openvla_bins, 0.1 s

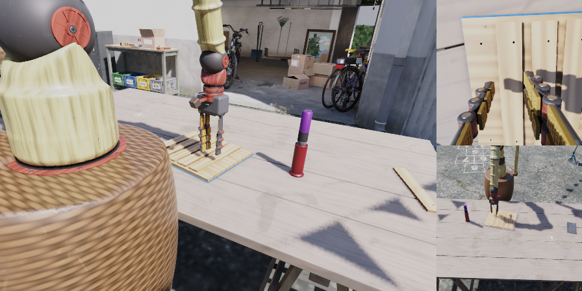R -22 4 895, -3 91 41, -79 -28 55, 41. Base. Camera 437, 4 -91 -41

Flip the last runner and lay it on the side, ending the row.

126 128 129 128 128 128 80 127 121 128
